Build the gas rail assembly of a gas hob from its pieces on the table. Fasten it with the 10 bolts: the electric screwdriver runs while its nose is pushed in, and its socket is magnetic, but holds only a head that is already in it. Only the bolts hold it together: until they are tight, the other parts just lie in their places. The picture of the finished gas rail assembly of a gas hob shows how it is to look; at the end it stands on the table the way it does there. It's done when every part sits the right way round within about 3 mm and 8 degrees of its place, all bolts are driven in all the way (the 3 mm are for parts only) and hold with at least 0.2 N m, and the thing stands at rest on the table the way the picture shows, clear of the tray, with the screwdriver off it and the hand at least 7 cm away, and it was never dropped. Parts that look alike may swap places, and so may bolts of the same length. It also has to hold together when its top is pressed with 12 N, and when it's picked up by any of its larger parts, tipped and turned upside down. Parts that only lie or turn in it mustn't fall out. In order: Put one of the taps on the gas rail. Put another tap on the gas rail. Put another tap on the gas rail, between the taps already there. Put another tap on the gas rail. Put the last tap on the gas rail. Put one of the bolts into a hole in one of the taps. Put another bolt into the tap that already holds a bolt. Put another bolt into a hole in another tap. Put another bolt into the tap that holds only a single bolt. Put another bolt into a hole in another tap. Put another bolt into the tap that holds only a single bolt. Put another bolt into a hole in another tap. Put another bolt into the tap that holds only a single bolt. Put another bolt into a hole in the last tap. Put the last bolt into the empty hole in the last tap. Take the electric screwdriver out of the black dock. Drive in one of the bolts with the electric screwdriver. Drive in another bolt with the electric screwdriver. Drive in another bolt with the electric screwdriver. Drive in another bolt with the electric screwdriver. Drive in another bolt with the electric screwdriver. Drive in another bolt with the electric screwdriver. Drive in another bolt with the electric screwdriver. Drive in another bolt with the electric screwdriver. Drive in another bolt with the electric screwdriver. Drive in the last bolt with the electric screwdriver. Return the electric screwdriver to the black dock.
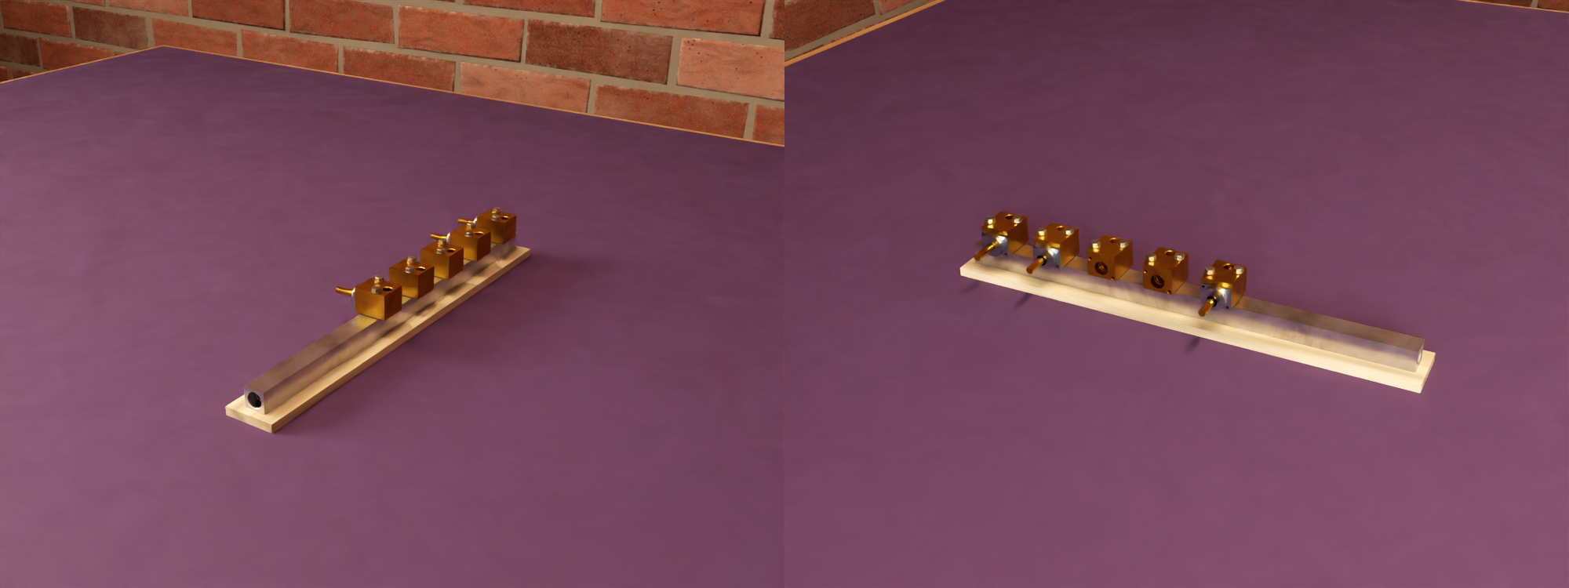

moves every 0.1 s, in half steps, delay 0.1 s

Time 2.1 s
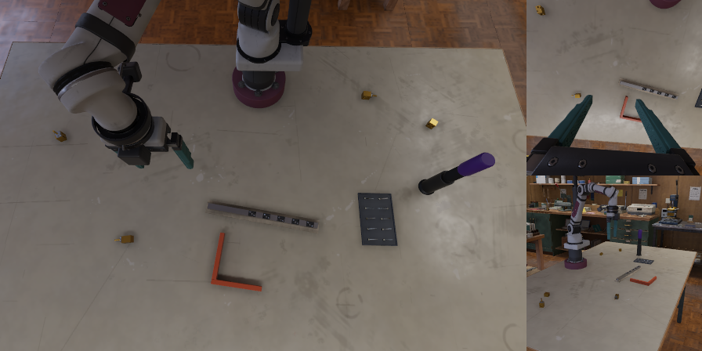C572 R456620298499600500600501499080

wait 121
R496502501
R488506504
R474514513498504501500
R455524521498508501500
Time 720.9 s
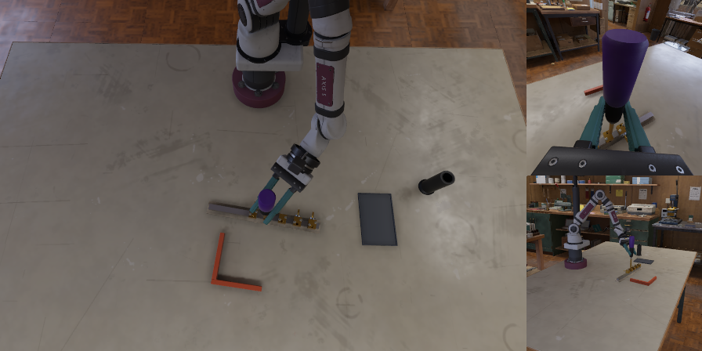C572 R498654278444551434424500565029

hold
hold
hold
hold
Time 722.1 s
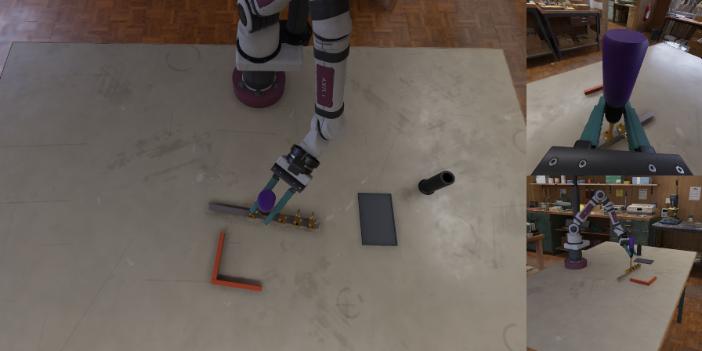C572 R498655278444551434424500565029

hold
R499506498
hold
hold
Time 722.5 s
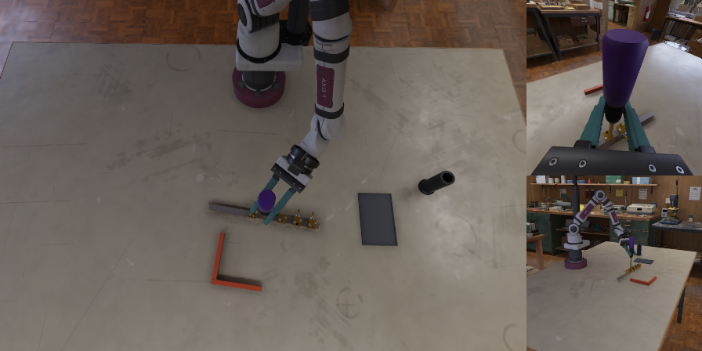C572 R498655278444551435424500565029

hold
hold
hold
hold
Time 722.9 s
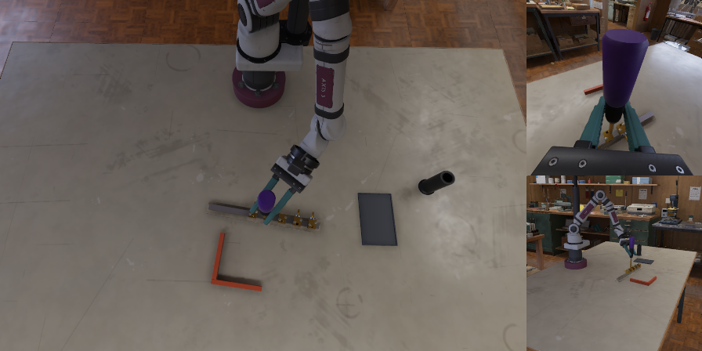C572 R498655278444551435424500565029

R500506500
hold
hold
hold
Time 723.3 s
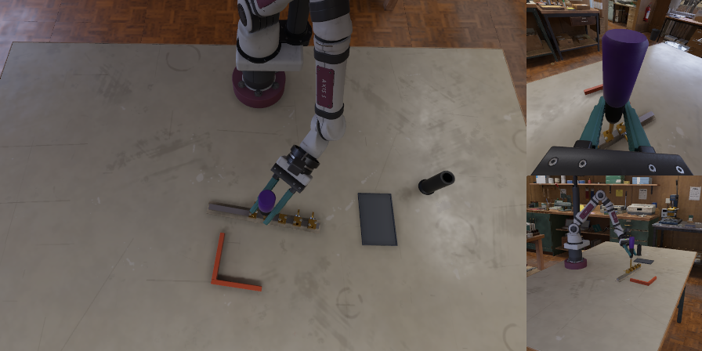C572 R498655278444551434424500565029

hold
hold
hold
hold
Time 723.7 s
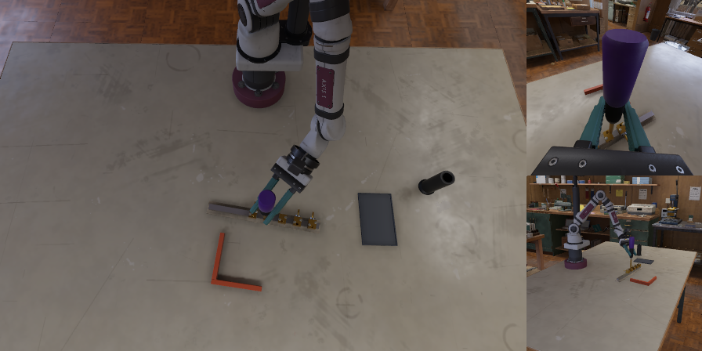C572 R498655278444551434424500565029

R499506498
hold
hold
R500504500
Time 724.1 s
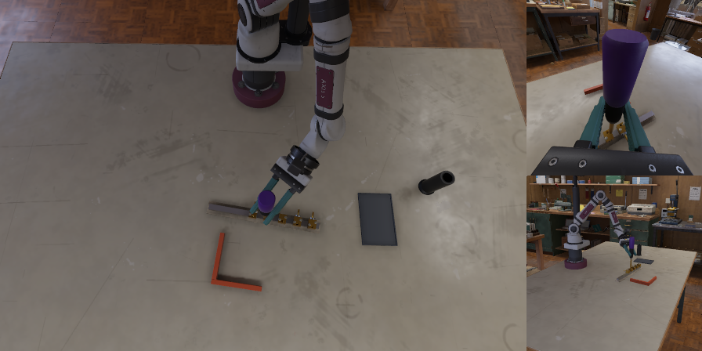C572 R498656278444551435424500565029

hold
hold
R499506498
hold
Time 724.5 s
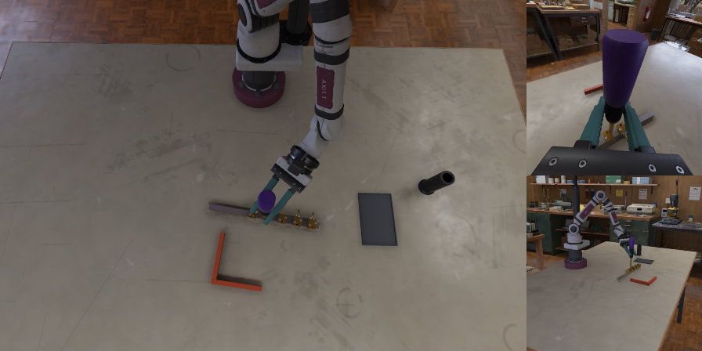C572 R498656278444551434424500565029

hold
R500504500
hold
hold
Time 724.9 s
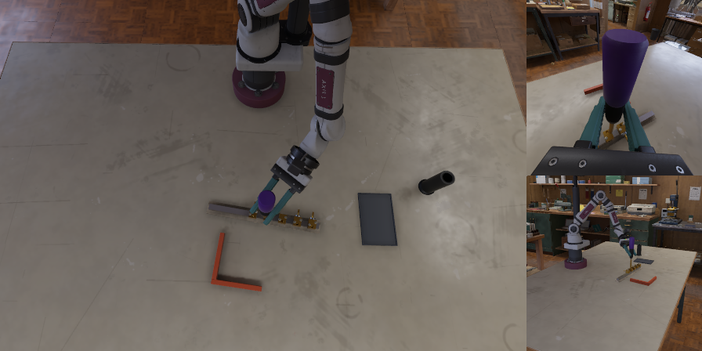C572 R498656278444551434424500565029

hold
hold
R500506500
hold
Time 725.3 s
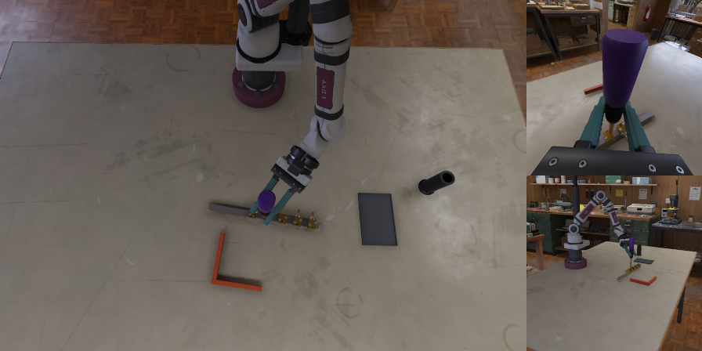C572 R498656278444551434424500565029

hold
hold
hold
hold
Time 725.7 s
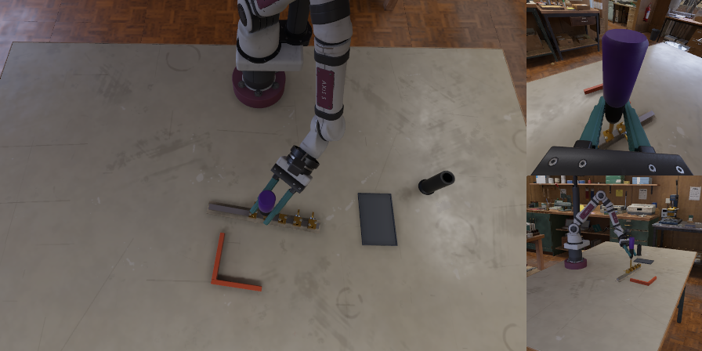C572 R498656278444551434424500565029

hold
hold
hold
hold
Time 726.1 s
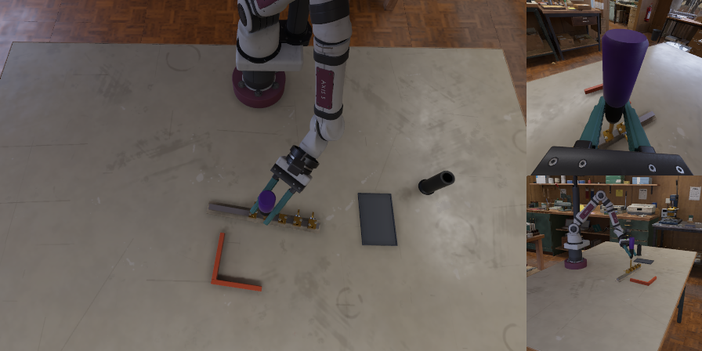C572 R498656278444551434424500564029

hold
hold
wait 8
R499502498500500497500
R496498501501500494500
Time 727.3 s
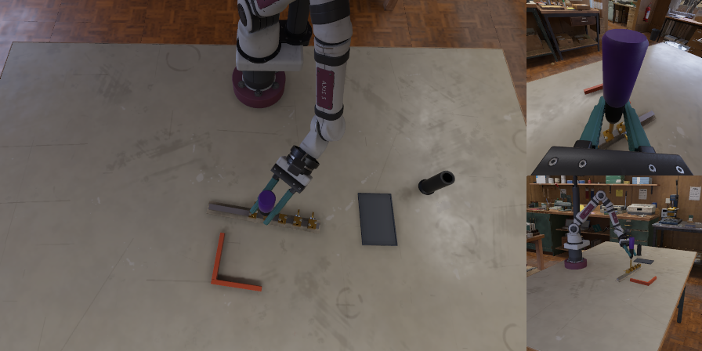C572 R498656278444551434424500565029

R490496503498500488500
R480500504495500478500
R470504504496500470500
R465506505495502468500
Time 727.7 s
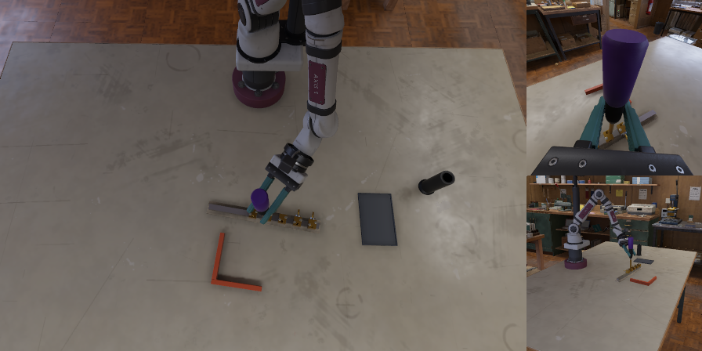C572 R495656279450555433424509564029

R464506506493502469500
R467506506494502474500
R475506504496502480500
R488502504498502488500
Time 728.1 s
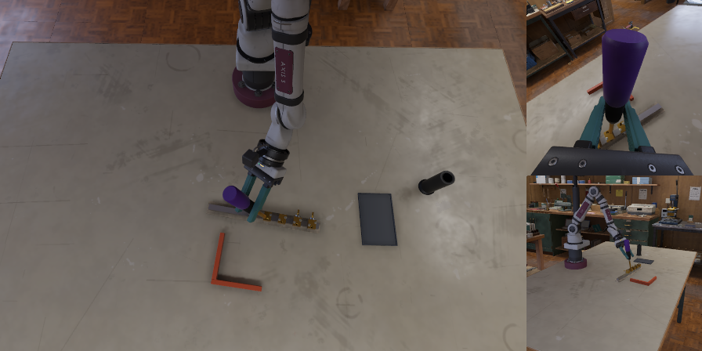C572 R489658280465563431429530563029

R497496503
R501490502501500502500
R506484501500498510500
R513474500500498528500
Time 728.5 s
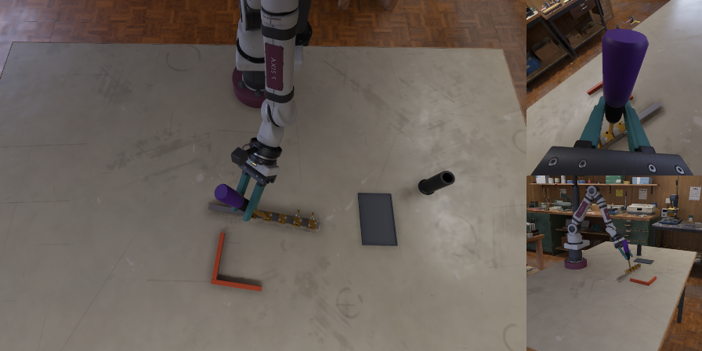C572 R487657280467564431431534564029

R517470499501498543500
R519478498508502548500
R516488497511504542500
R507494499509502527500
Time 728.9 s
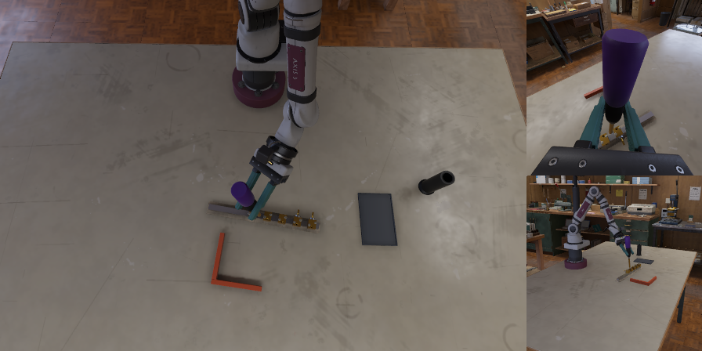C572 R490652280451555432424512564029

R498498501504500512500
hold
hold
hold
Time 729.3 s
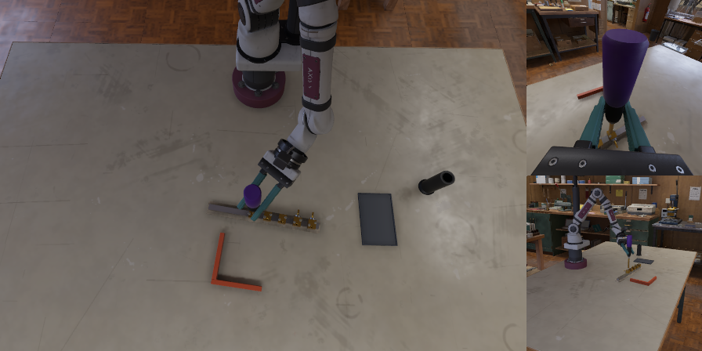C572 R491651280444551434424500565029

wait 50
R504500505
R509502511
R508504509
R504504502
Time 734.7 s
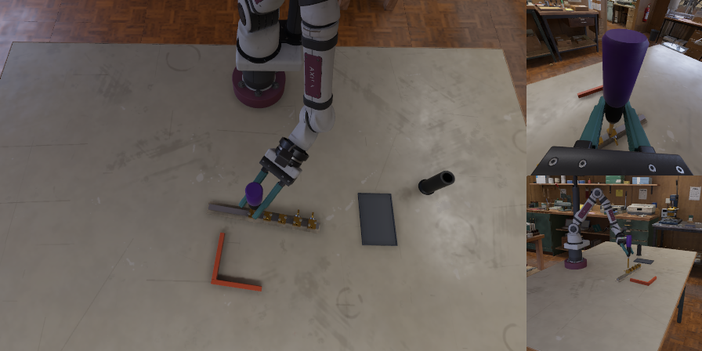C572 R492652281444551434424500565029

R502502499502500499500
hold
hold
hold
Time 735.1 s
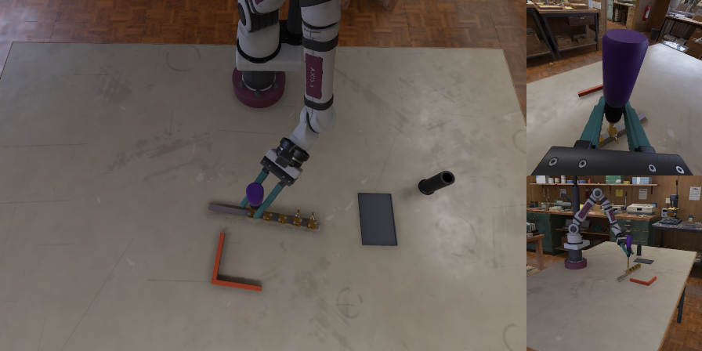C572 R492652281444551435424500565029

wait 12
R500502503
R500504503
hold
R500502500
R500504500
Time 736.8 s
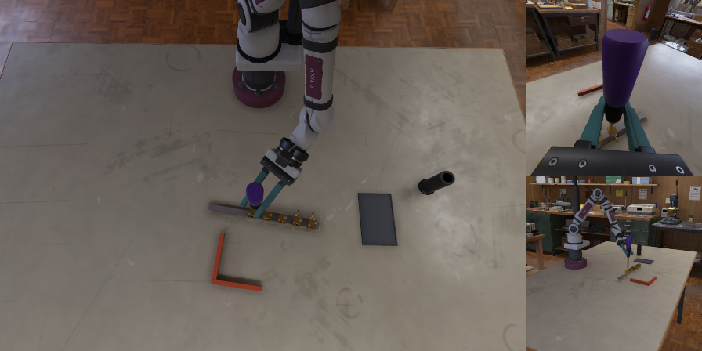C572 R492653282444551435424500565029

R500506500
R500508500
R500510500
hold
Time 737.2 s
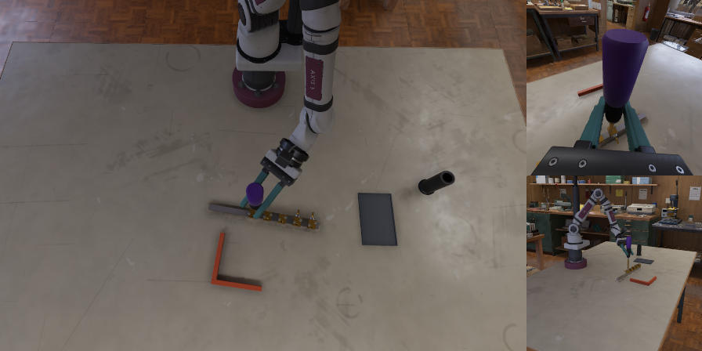C572 R492654282444551434424500565029

R499506498
R500506500
R498506501
hold
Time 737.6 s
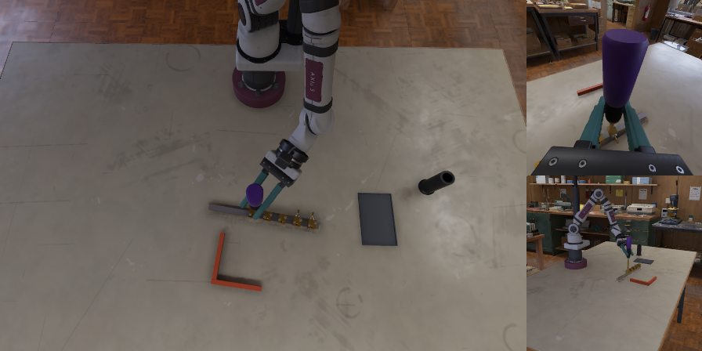C572 R492654281444551435424500565029

hold
R500506500
hold
hold
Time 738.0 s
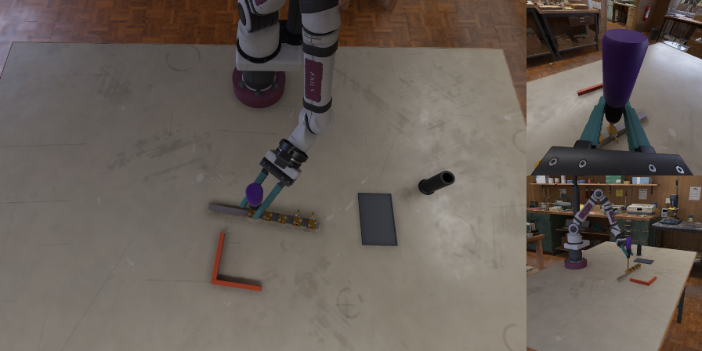C572 R492655282444551435424500565029

hold
R500500500
R500496500
hold
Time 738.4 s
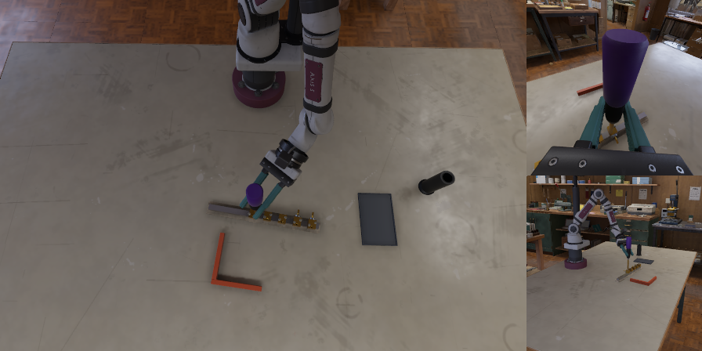C572 R492654281444551435424500565029

hold
hold
hold
hold
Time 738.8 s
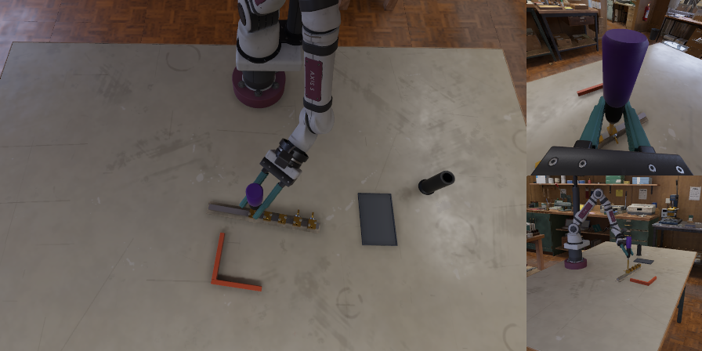C572 R492654281444551435424500565029

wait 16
R500504500
R499506498
R499506498
R499508498
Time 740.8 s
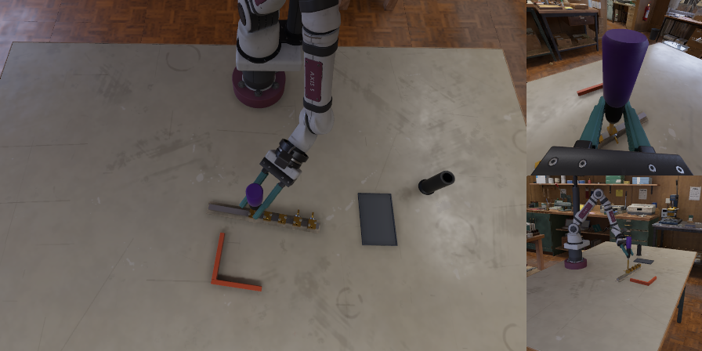C572 R492654281444551435424500565029

hold
hold
hold
hold
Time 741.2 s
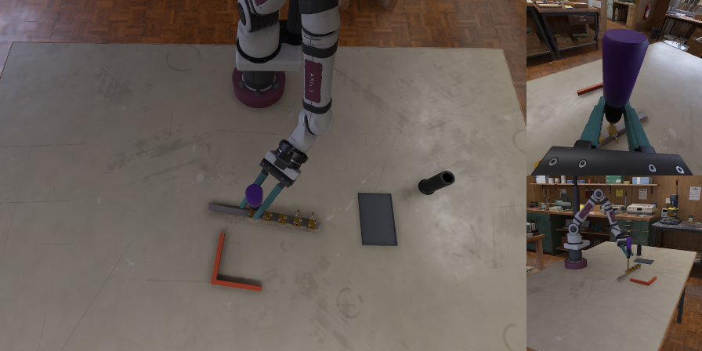C572 R492655281444552435424500565029

hold
R500506500
hold
hold
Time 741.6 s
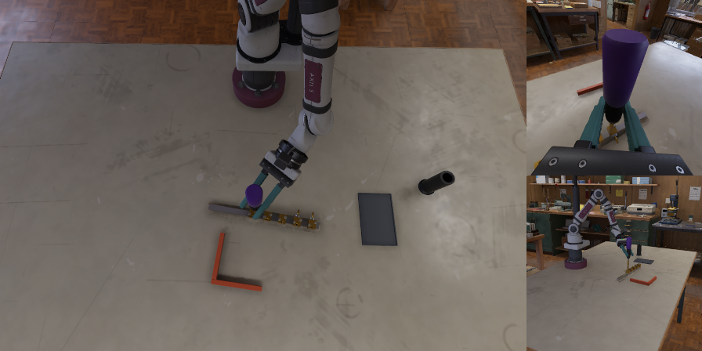C572 R492655281444552435424500565029

hold
hold
hold
hold
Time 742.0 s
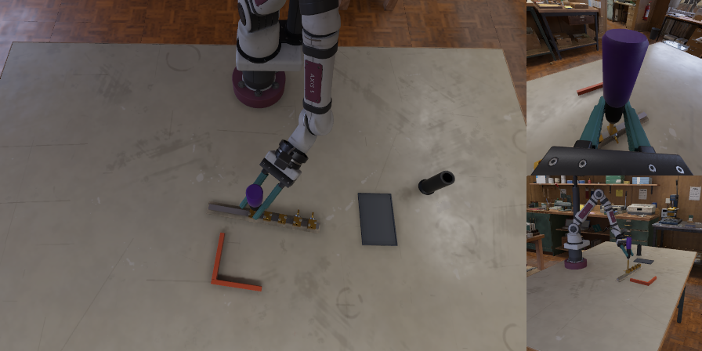C572 R492655281444551435424500565029

hold
hold
hold
R500506500
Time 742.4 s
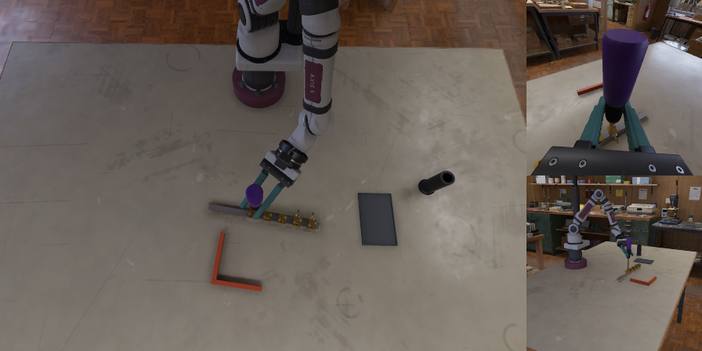C572 R492655281444551435424500565029

hold
hold
hold
hold
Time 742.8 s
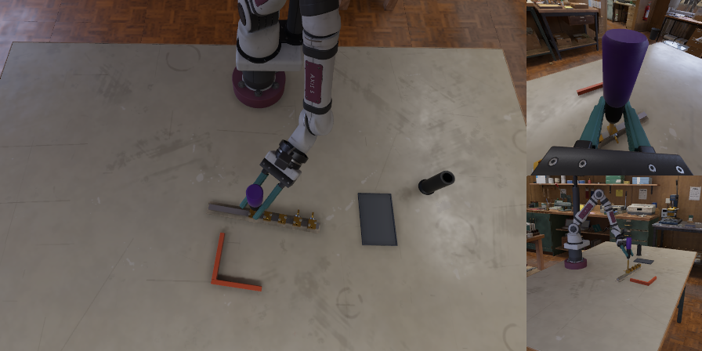C572 R492655281444551435424500565029

hold
R499506498
hold
hold
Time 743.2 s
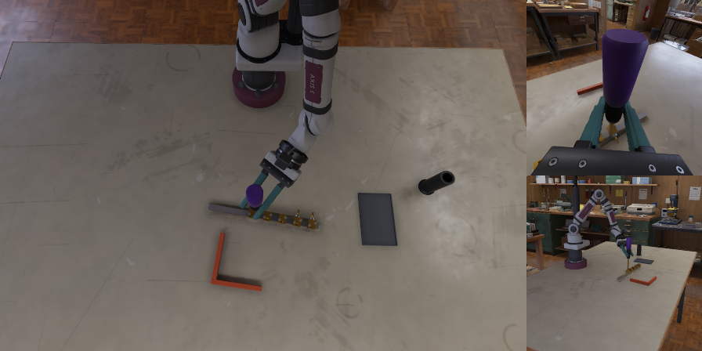C572 R492656281444551435424500565029

R500504500
hold
hold
hold
